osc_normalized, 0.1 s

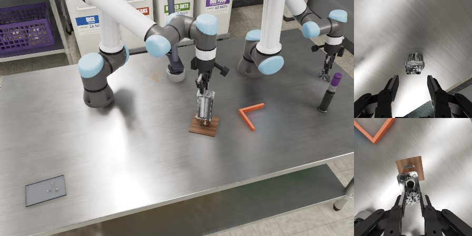R 379 17 230, 4 1 -100, 75 -66 3, 27. L 245 757 76, 14 11 -98, -64 77 0, 54. Camera 1279 -348 1043, -67 19 -72, 27 96 -1

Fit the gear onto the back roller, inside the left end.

[-0.001, 0.000, -0.014, 0.000, 0.000, 0.000, 0.41, 0.000, 0.000, 0.000, 0.000, 0.000, 0.000, -0.25]
